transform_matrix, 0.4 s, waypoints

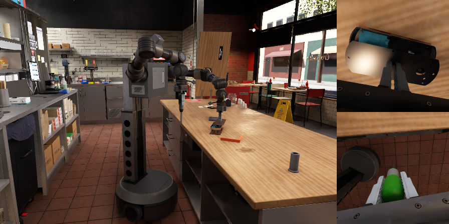R 451 -300 1037, 3 2 -100, 69 -73 0, 35. L 616 114 853, 0 0 -100, -9 100 0, 7. Base. Camera 999 -1683 1272, -41 89 -19, 91 42 0
right matrix: 0.726 0.687 0.027 0.451 0.687 -0.726 0.023 -0.300 0.036 0.002 -0.999 1.037; gripper: 0.035
left matrix: -0.996 -0.089 -0.003 0.616 -0.089 0.996 0.003 0.114 0.003 0.003 -1.000 0.853; gripper: 0.007
base: 0.000 0.000 0.000

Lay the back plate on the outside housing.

right matrix: 0.726 0.687 0.028 0.450 0.687 -0.726 0.023 -0.300 0.036 0.002 -0.999 1.038; gripper: 0.000
left matrix: -0.996 -0.088 -0.021 0.612 -0.088 0.996 0.001 0.113 0.021 0.003 -1.000 0.851; gripper: 0.000
